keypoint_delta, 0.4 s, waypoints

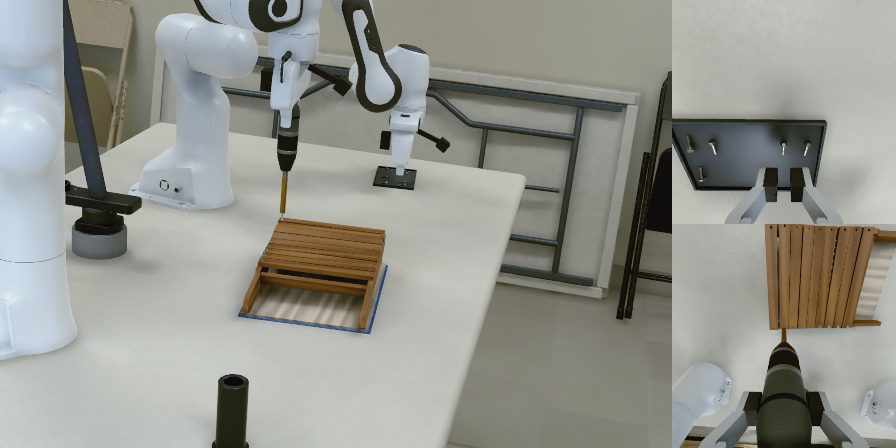R -48 473 1859, 0 100 0, -14 0 -99, 37. L 207 711 2390, 0 100 0, -11 0 -99, 10. Camera 751, 3 34 94, 100 -8 0

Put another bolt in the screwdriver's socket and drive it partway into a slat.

R500506499496499466506499536 L500500500
